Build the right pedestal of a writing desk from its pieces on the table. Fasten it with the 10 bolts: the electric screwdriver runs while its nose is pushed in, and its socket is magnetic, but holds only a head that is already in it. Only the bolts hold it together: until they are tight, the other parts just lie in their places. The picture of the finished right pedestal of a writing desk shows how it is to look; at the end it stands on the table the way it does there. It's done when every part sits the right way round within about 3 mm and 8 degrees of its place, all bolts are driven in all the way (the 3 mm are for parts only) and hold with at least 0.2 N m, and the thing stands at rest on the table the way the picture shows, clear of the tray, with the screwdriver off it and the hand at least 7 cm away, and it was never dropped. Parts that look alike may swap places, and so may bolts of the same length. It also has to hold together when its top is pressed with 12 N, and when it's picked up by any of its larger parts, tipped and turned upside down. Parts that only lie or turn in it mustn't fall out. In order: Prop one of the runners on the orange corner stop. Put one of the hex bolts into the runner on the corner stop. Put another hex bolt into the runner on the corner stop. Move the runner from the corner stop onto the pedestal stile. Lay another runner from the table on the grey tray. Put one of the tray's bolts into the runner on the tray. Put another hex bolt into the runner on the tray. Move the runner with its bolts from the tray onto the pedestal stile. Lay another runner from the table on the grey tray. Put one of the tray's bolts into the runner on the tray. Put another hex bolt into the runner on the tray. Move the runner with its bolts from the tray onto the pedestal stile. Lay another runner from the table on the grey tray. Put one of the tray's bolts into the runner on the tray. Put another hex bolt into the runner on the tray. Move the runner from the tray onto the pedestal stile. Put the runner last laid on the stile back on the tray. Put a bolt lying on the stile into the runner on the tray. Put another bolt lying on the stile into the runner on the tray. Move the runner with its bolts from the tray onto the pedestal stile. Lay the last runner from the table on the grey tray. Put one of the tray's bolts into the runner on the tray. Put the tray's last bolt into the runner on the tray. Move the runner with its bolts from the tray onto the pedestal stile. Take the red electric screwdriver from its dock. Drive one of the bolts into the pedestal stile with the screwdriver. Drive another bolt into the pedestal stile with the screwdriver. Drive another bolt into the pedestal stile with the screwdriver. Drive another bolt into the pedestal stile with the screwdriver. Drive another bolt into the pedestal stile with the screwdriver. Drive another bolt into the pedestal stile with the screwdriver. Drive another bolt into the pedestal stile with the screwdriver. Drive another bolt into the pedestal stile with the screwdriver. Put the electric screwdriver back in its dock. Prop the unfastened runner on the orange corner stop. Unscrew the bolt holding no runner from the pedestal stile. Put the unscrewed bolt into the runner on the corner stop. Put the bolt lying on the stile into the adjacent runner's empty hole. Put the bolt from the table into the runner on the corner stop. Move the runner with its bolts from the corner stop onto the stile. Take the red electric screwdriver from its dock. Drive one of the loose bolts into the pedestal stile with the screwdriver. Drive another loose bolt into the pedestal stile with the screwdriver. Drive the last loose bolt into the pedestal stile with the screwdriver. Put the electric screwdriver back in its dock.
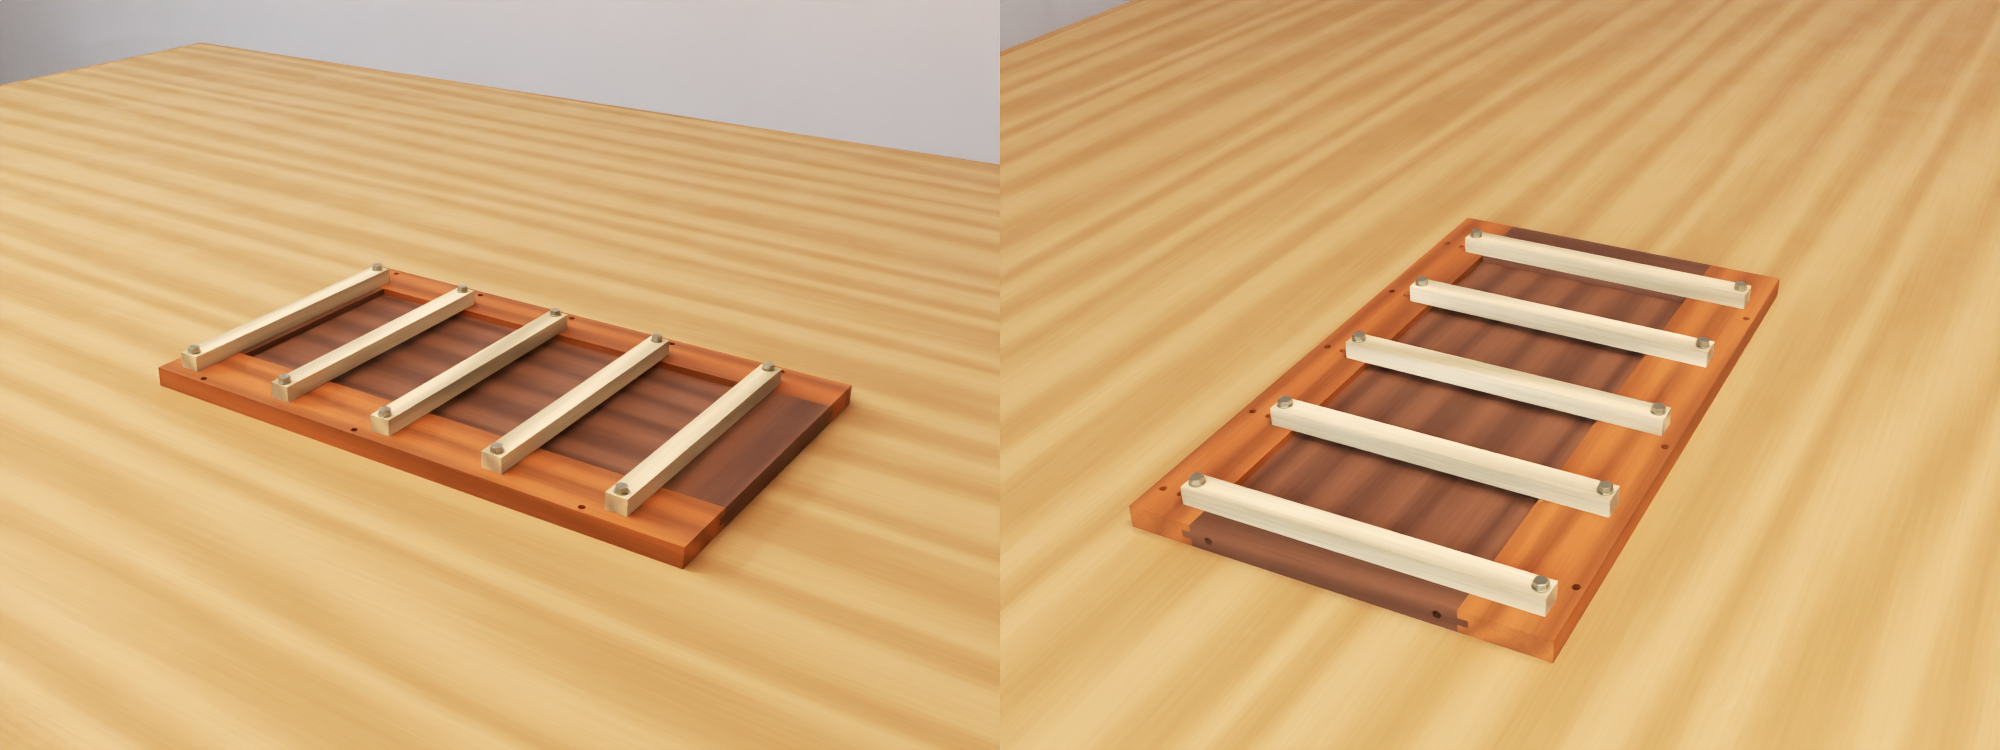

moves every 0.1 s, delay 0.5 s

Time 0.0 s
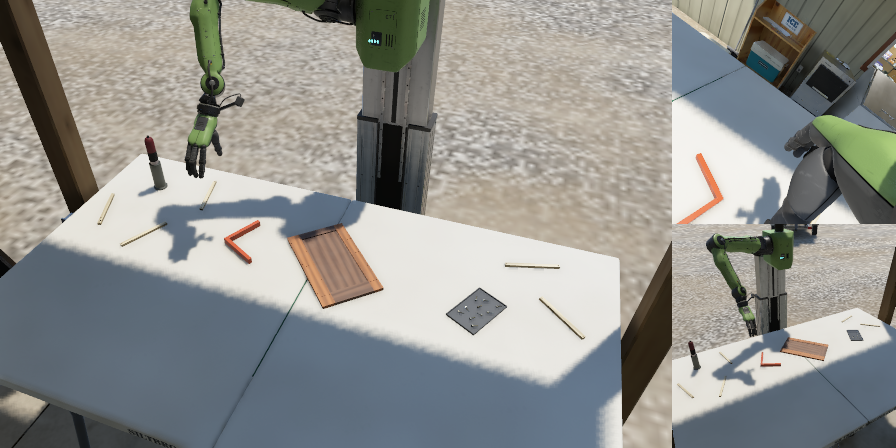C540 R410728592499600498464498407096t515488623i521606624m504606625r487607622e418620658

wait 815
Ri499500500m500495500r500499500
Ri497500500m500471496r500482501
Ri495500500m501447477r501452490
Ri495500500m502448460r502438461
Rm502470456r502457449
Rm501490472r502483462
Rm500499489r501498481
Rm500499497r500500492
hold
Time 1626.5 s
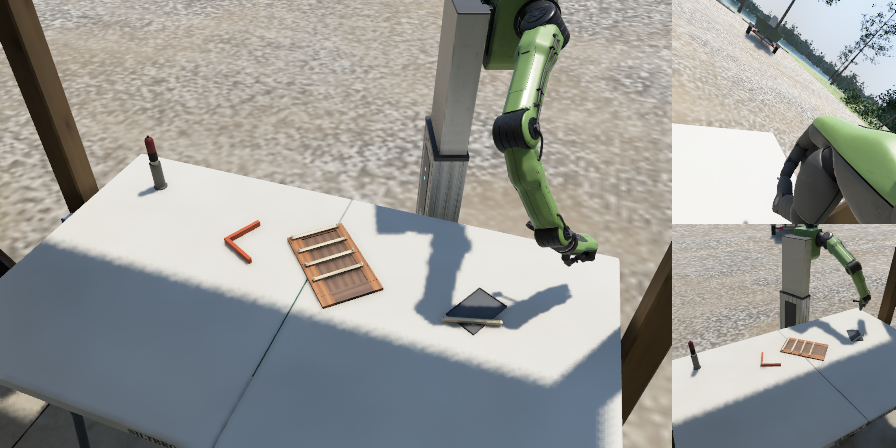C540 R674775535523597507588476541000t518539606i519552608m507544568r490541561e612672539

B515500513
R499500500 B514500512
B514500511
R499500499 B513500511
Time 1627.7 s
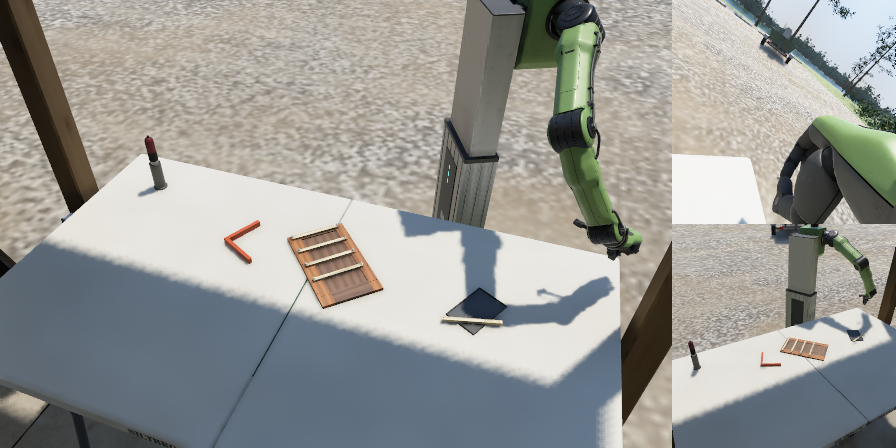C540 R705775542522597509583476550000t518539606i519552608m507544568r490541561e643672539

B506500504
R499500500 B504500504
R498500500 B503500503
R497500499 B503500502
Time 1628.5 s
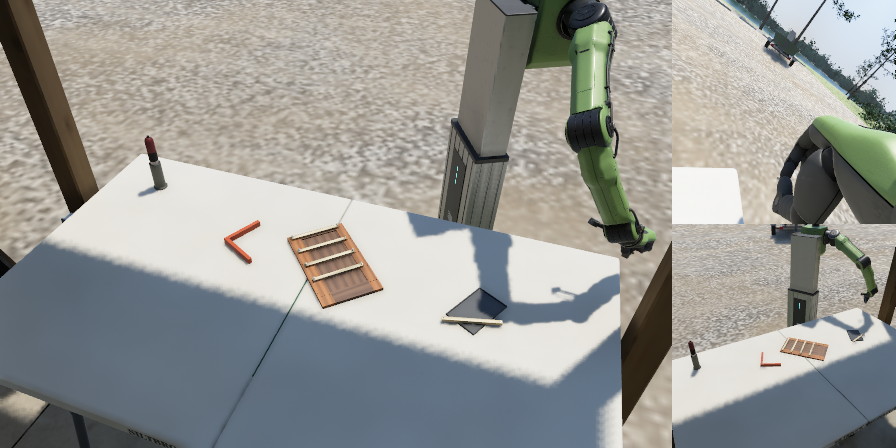C540 R714776544522597510582476552000t518539606i519552608m507544568r490541561e652672540

R498500500 B500500498
B500500497
R499500499 B500500496
R499500499500501500500 B500500496
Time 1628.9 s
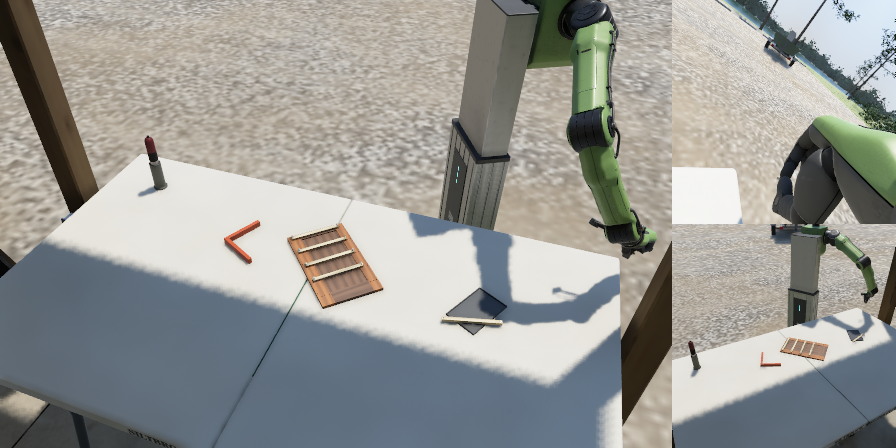C540 R714776543522597510582476552000t518539606i519552608m507544568r490541561e653673540

R499500500 B500500496
R499500500 B500500496
R499500500500500500500 B500500495
B500500494
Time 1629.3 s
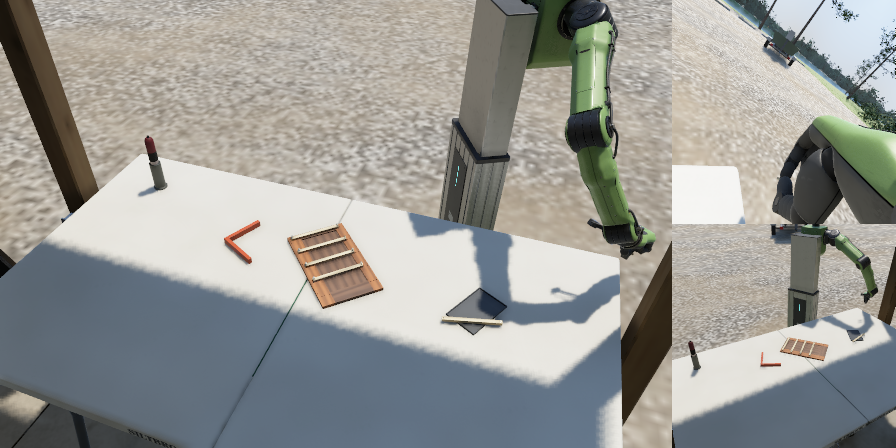C540 R713776543522597510582476551000t518539606i519552608m507544568r490541561e652673541

R499500499 B500500494
B500500493
R499500500 B500500493
R499500500 B500500492
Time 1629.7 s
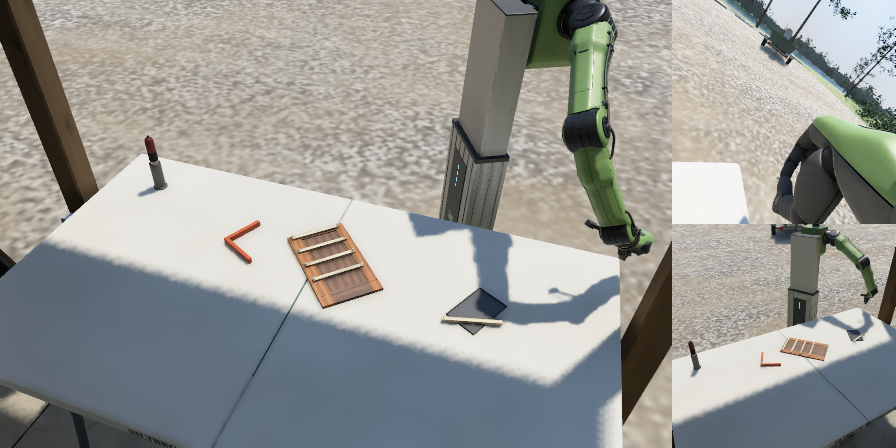C540 R711776542522597510583476550000t518539606i519552608m507544568r490541561e651673541

B500500492
R499500500 B500500491
R499500500 B500500491
R499500499500501500500 B500500490
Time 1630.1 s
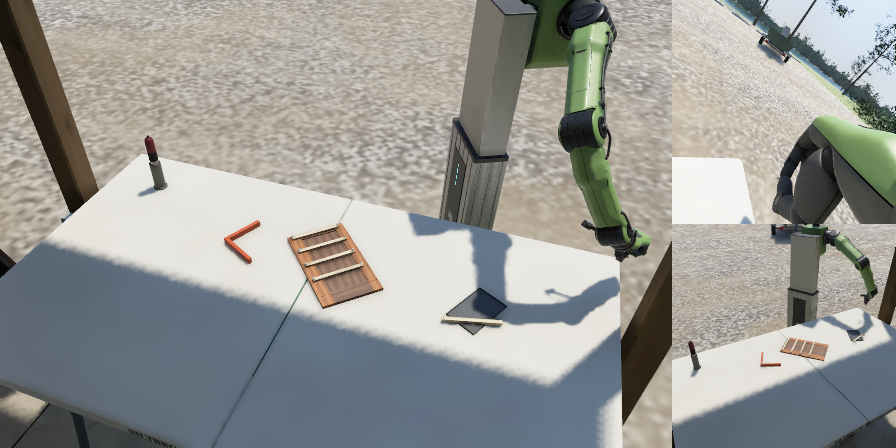C540 R708776540522597509584476548000t518539606i519552608m507544568r490541561e648673541

B500500490
R499500500 B500500489
B500500488
R499500500 B500500488
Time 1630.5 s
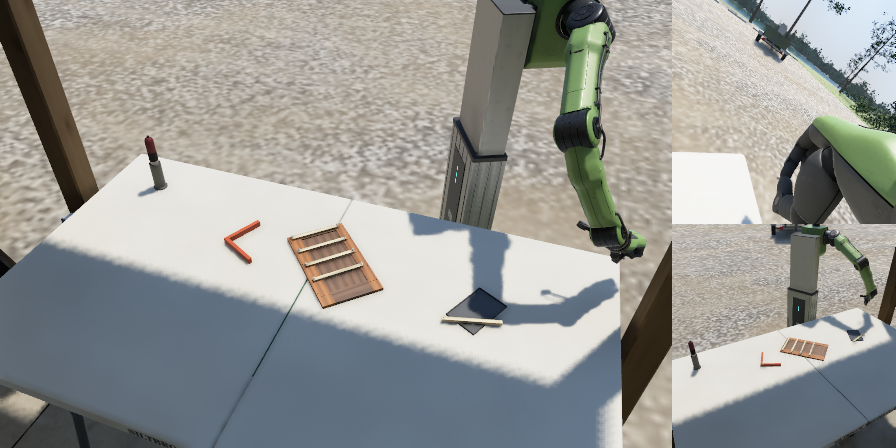C540 R705776539522597509585476546000t518539606i519552608m507544568r490541561e645673541

R499500500 B500500488
R499500500 B500500487
R499500500 B500500486
R499500500 B500500486
